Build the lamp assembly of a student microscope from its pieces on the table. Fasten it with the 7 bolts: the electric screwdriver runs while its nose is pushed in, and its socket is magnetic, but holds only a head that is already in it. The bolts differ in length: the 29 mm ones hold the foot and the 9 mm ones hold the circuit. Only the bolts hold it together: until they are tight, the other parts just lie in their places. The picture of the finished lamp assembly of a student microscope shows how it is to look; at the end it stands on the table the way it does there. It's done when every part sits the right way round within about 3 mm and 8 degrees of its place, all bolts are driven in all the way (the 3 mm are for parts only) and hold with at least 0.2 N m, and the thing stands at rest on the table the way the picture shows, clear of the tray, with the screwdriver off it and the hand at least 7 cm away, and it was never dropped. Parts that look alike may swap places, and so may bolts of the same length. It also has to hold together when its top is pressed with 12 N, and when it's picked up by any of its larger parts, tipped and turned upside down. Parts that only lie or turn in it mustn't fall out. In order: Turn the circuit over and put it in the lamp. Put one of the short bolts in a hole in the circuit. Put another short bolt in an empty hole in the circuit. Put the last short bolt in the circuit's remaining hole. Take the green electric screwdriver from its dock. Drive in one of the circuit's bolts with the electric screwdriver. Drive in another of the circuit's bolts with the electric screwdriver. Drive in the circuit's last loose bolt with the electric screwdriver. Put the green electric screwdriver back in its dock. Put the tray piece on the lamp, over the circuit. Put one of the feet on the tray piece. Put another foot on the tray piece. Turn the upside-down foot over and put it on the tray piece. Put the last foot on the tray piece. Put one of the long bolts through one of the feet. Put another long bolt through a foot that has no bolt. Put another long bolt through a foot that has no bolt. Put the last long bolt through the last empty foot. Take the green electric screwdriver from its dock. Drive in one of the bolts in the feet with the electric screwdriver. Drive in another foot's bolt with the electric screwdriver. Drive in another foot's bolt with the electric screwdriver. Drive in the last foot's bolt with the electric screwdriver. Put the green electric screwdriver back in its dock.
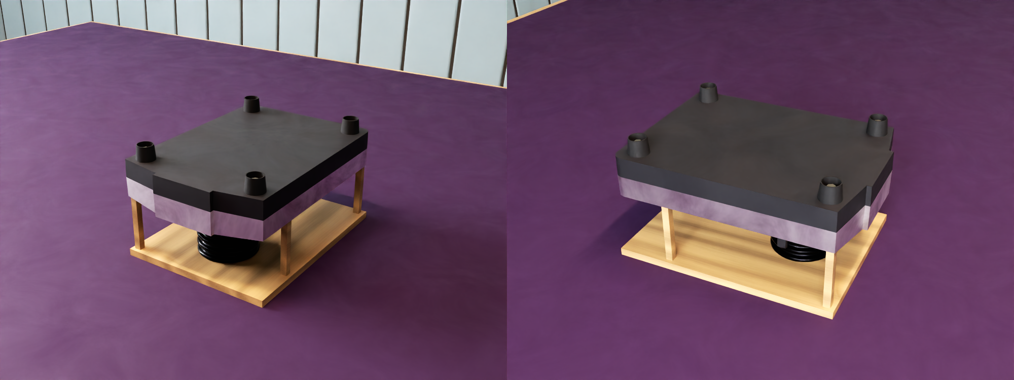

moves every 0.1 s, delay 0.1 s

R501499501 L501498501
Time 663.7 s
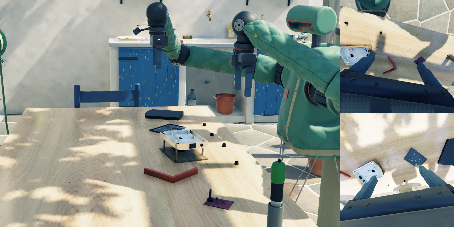C514 R486573750500600500486500599110e513571861 L560577640500600500514500401110e652578575

hold
hold
R501498502
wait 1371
R501499501 L501499502
hold
hold
Le500496500
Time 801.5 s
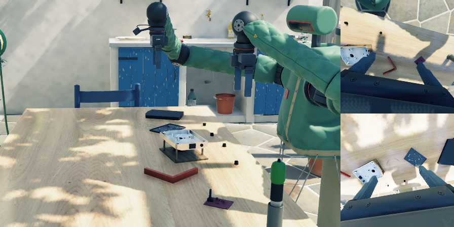C514 R486573750500600500486500599110e513571861 L560578640500600500514500401110e652578575

hold
Re499497499 L501498501e501493500
Le502492499
R501499501 Le503490499
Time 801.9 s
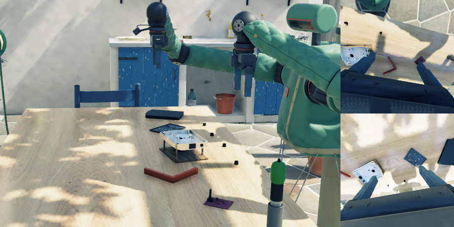C514 R486573750500600500486500599110e513570862 L559577640500600500514500401110e653576575

Le503491500
R501500501 Le502491500
Le502489500
Re499494499 Le503486499
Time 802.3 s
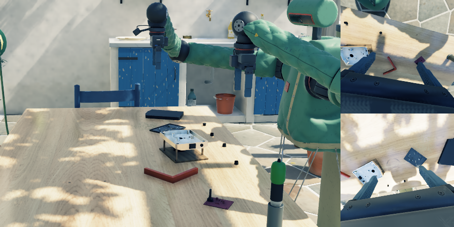C514 R486573750500600500486500599110e513568863 L559578640500600500514500401110e655572575

Re499494500 Le504486499
Le504485500
Re499494500 Le504484500
Re499493500 L501499501e503484500
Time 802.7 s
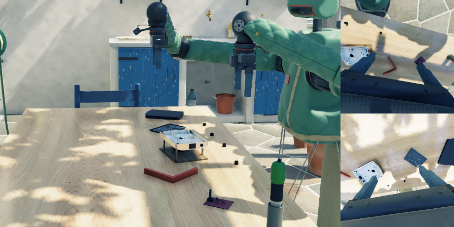C514 R486573750500600500486500599110e513564864 L560578640500600500514500401110e658565575

Re499492500 Le503482500
Re499493500 Le503482500
Re500492499 Le502481500
Re500492499 Le502480500
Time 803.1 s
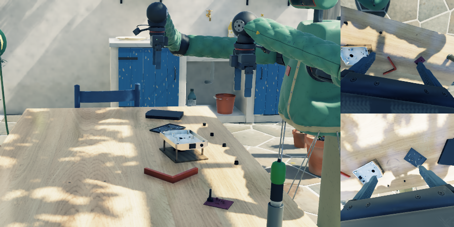C514 R486573750500600500486500599110e513560866 L560578640500600500514500401110e661558575

Re500492499 Le501480500
Re500491499 Le501480500
Re500491499 Le501480500
Re500491499 Le500480500
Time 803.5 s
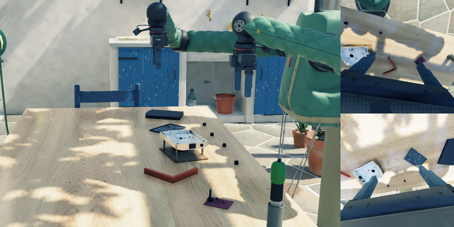C514 R486573750500600500486500599110e514555868 L560578640500600500513500401110e664549575

Re500492499 Le499480500
Re501492499 Le499480500
Re501492498 Le498480500
Re501492498 Le497481500
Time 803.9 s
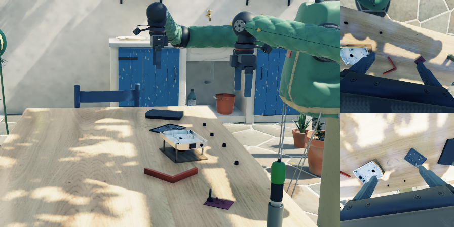C514 R486573750500600500486500599110e514551869 L560578640500600500513500401110e666541575

Re501492498 Le497482500
L501498501e497483500
Le496483500
R501498501 Le496485500
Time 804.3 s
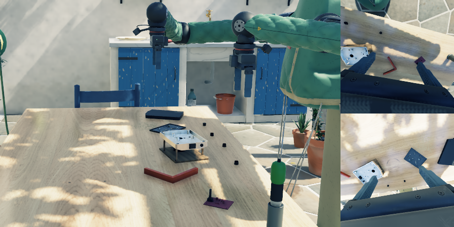C514 R486573750500600500486500599110e515546870 L559578640500600500513500401110e667533575

Le495486500
Le495487500
L501497501e495488500
hold
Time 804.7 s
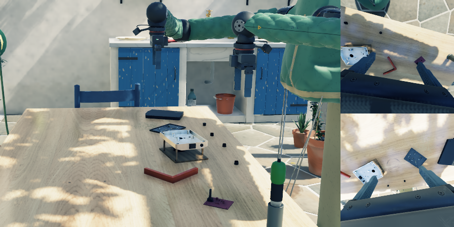C514 R486573750500600500486500599110e516543871 L559578640500600500513500401110e668526575

Le494491500
hold
L501497502e494492500
hold
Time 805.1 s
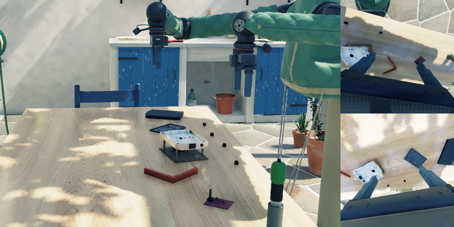C514 R486573750500600500486500599110e516541871 L560578640500600500513500401110e668523575

R501496501
L501498501
hold
hold
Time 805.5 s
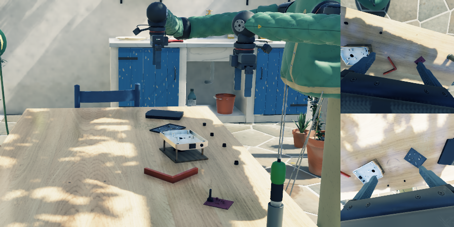C514 R486573750500600500486500599110e516540871 L560578640500600500513500401110e668522575

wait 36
R502499501
R504500499499501499500
R506501497497502497500e499502496
R508501495496504496500
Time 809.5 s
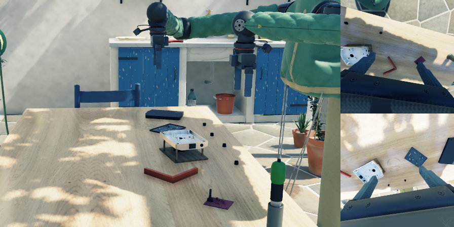C514 R487573749501600499487501599110e516541871 L560577640500600500513500401110e668522575

R511501493496505495500e499501496
R514502490495506493500e499500496
R517502489494507492500e499501497
R519502488493508490500e500503497
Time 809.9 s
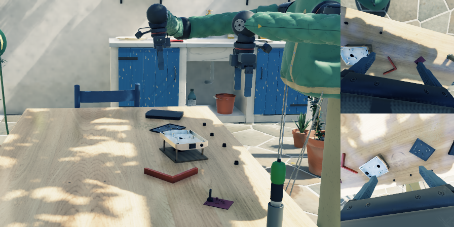C514 R491575745510599491496509600110e516540871 L560577640500600500513500401110e668522575

R521501485492510488500e500503497
R523500484492512487500e500502497
R525500483493513485500e499504497
R526496481493515482500e499502497
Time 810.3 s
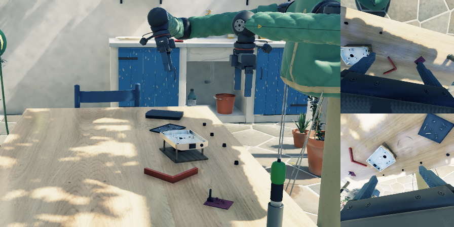C514 R500576738524594478515519597110e517541872 L560577640500600500513500401110e668521575

R527493480493516480500e500503498
R527489479493518478500e500503498
R527489479494520476500e500504499
R525485479496521473500e500504498
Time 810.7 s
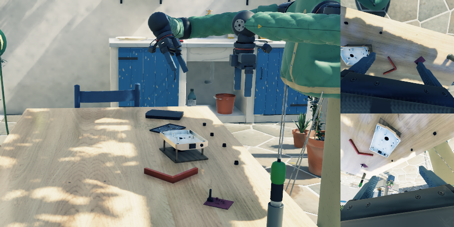C514 R512573728543580459545520587110e517540873 L560578640500600500513500401110e668522575

R522481478497521471500e500504498
R519480478498522469500e500505498
R515478478500524466500e501506499
R509477479502524464500e501505499
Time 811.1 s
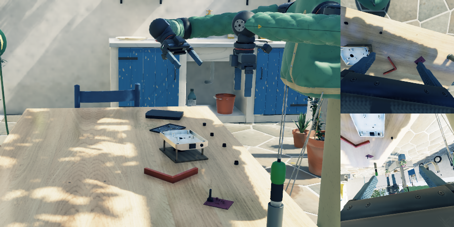C514 R520566717557555439575495566110e517541874 L560578640500600500513500401110e668522575

R504477479503524462500e500505499
R497477480505524459500e500506499
R490479481506524458500e501506499
R484483483507524456500e501506499
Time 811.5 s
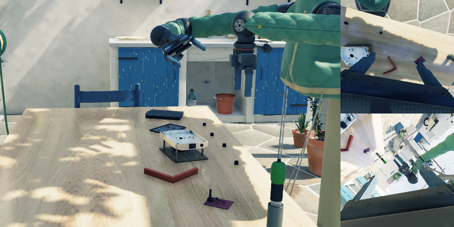C514 R520556708555525420576445535110e517541875 L559577640500600500513500401110e668522575

R479489485508524454500
R473494488509524453500e501507500
R469501491510523451500
R466508494511523450500
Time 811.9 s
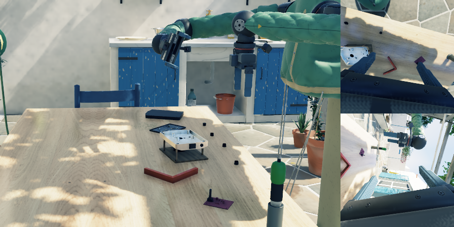C514 R509552701532503405526404505110e518542877 L559577640500600500513500401110e668522575

R465517497511523451500e500503500
R465525501511523450500
R466533506511524450500
R468538511511524452500
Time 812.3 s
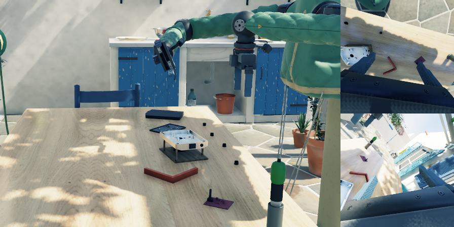C514 R494562700500506400451413495110e519543878 L560577640500600500513500401110e668522575

R470544517511525453500
R471546523512527454500
R474544530513528458500e500494503
R476540537514528462500
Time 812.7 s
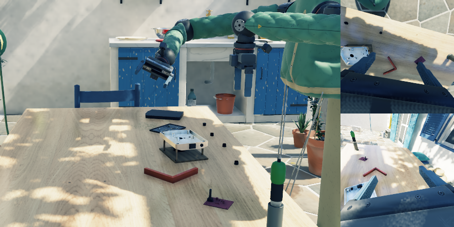C514 R480581709474531409407468516110e520543881 L559577640500600500513500401110e668522575

R480533540513526469500
R482526543513525473500
R486521545513523477500
R488517548514522479500
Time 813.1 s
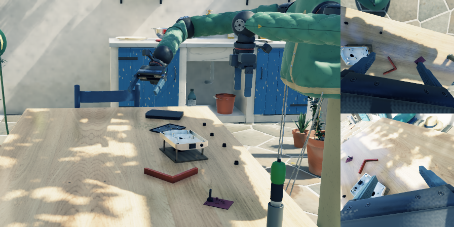C514 R471596726463561429414506550110e521540886 L560577640500600500513500401110e668522575

R493513548514520481500
R497509547514519482500
R501506544513518484500e502494505
R504504541512517485500
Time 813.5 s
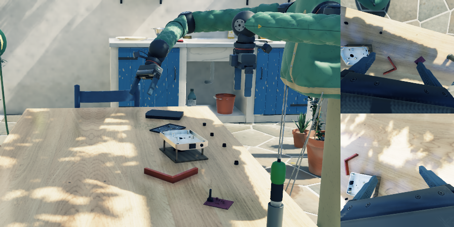C514 R469602747467583455437516576110e523534891 L560577640500600500513500401110e668522575

R506503541511516486500
R508501538511514487500
R510498535510512488500
R510496532510511489500
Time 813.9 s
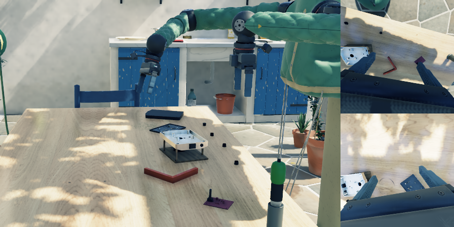C514 R472603764478594475461514591110e525531895 L560577640500600500513500401110e668521575

R510495530509510490500
R510495526508509491500
R510495523508508492500
R509494520507506493500e499501499
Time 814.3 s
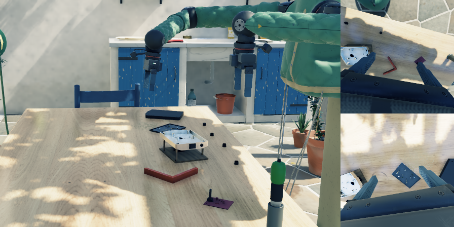C514 R477602776490599490477507597110e527528899 L560577640500600500513500401110e668521575

R508494517505505494500 Le493501499
R507496514504504495500e500502499
R505494510503503497500 Le493495499
R505500509503503498500
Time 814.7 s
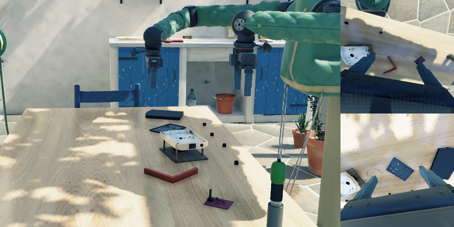C514 R480600783498600498484502599110e528526900 L559577640500600500513500401110e668521575

hold
R501496501
R502499501500500499500
hold
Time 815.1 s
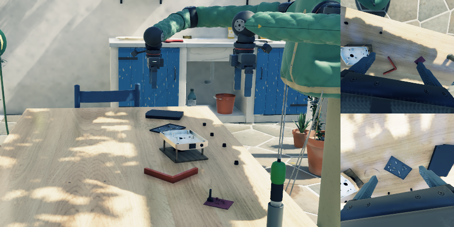C514 R481600784500600500487500599110e528527901 L559577640500600500513500401110e668522575

hold
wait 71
L501499501
L500502498500498500500
L498506493500496500500
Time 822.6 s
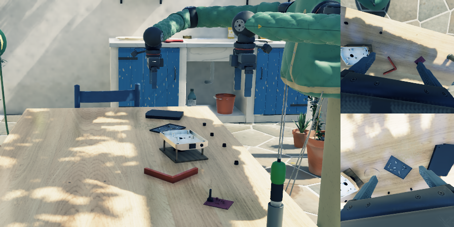C514 R481600784500600500487500599110e528527901 L559578640500600500514500401110e668522575

L496512486500493500500
L494518481500490500478
L493524476500488501500
L492526473499486501500
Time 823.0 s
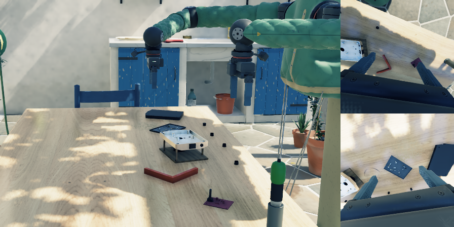C514 R481600784500600500487500599110e528527901 L557585632500600500526500403102e669522575

L491527472499486500500
L491527472500486500500
L492527472500486501500
L492527472499486501500
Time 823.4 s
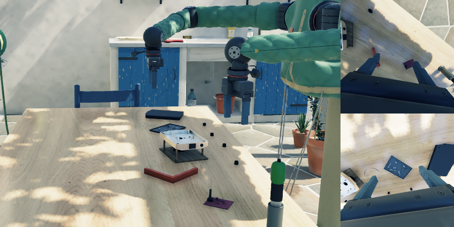C514 R481600784500600500487500599110e528527901 L552598620500600500546500411088e669523575

L491527471499485500500
L490527471500485500500
L490528471500485501500
L491528472499486501500
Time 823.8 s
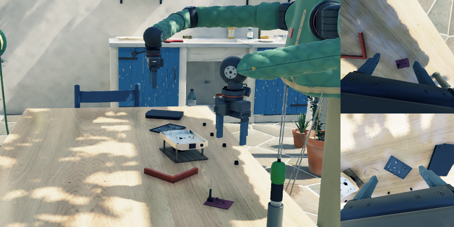C514 R481600784500600500487500599110e528527901 L547611606500600500565500424088e667524575

L491527472499486501500
L491527472500485501500
L491527471500485500500
L491527471500486500500e475504500
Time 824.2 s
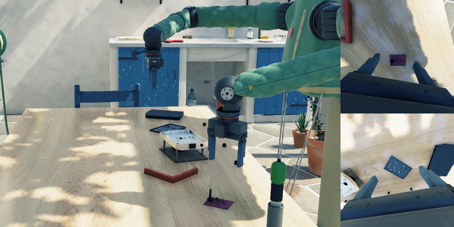C514 R481600784500600500487500599110e528527901 L542624593500600500581500441088e662526575

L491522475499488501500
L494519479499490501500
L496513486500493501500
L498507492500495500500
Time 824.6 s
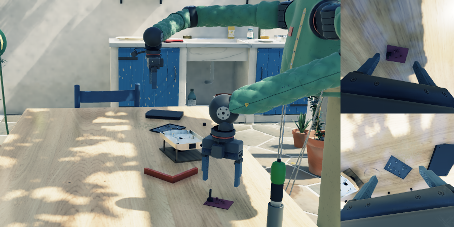C514 R481600784500600500487500599110e528526901 L538635583500600500589501455088e655528575

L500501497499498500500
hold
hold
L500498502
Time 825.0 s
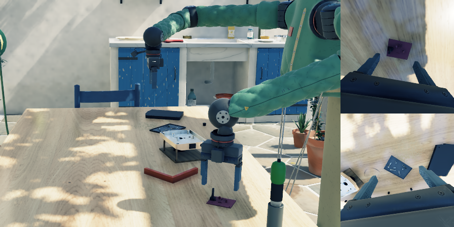C514 R481600784500600500487500599110e528526901 L538636581499600500591500458088e654528575

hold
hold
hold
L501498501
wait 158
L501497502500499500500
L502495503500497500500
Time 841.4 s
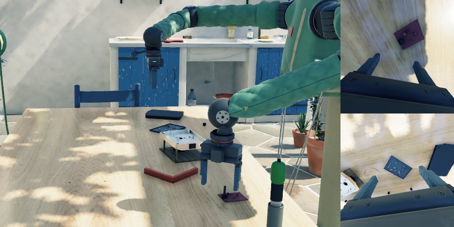C514 R481600784500600500487500599110e528526901 L538636581499600500591500458088e654528575

L504493504500494500500
L507491506500491500500
L508489507500488500500
L508490509500486500500
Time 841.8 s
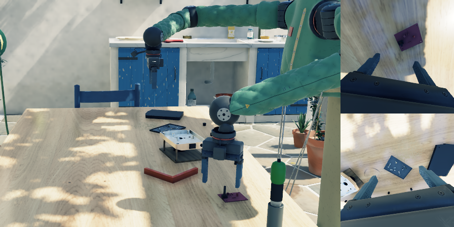C514 R481600784500600500487500599110e528526901 L539634583500600500594500466088e656528575

L508492510500484500500
L509494510500484500500
L509496510500484500500
L509499509500485500500
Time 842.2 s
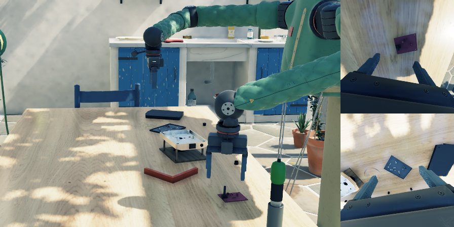C514 R481600784500600500487500599110e528526901 L543631586499600500599501489088e660527575

L510501510500485500500
L509503510500484500500
L508505510500485500500
L507506508500487500500
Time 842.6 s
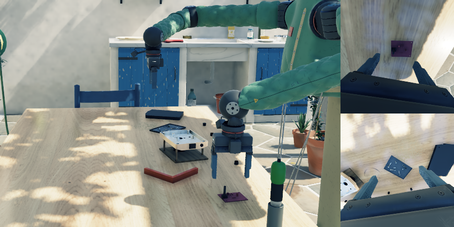C514 R481600784500600500487500599110e528526901 L547632590499600499599501513088e663526575

L507506507500490500500
L505504505500494500500
L503502503500496501500
hold
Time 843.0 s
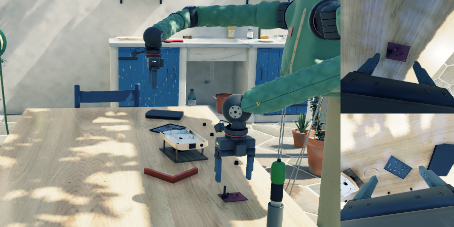C514 R481600784500600500487500599110e528526901 L549635593500600499596501529088e663527575

L501498501500500500500
hold
hold
hold
